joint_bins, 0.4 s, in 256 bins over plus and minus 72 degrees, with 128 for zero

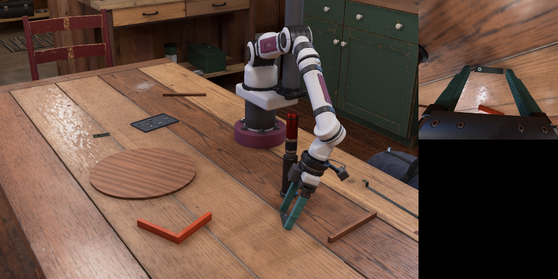R joints -73 63 68 -44 67 100, 231 444 774, 32 -18 -93, 49 87 0, 70. Camera 964 1347 1509, -45 -79 -41, -86 50 -2

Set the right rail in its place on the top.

128 128 127 128 128 128 143
